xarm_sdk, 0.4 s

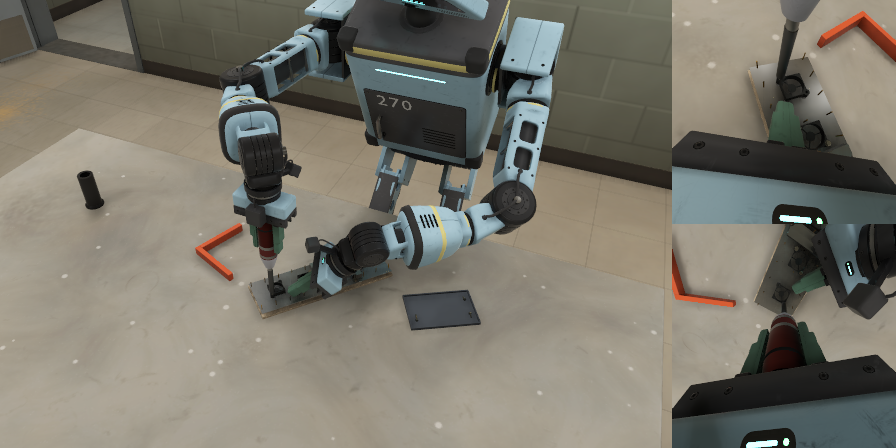R 642 -120 173, 1 -2 -100, -1 100 -2, 36. L 615 -82 30, 27 -70 -67, -94 -35 -1, 0. Base. Camera 1352 357 921, -70 -32 -64, -42 91 0
right.set_servo_cartesian([642.4, -120.3, 173.0, -179.1, 0.6, -179.2])
right.set_gripper_position(280)
left.set_servo_cartesian([615.2, -82.4, 29.7, -179.1, -48.3, -70.0])
left.set_gripper_position(0)
base.move(0.0, 0.0, 0.0)

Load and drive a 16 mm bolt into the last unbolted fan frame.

right.set_servo_cartesian([643.3, -120.3, 168.7, -179.3, 0.3, -179.2])
right.set_gripper_position(206)
left.set_servo_cartesian([615.0, -81.9, 24.7, -179.3, -47.8, -69.8])
base.move(0.0, 0.1, 0.0)
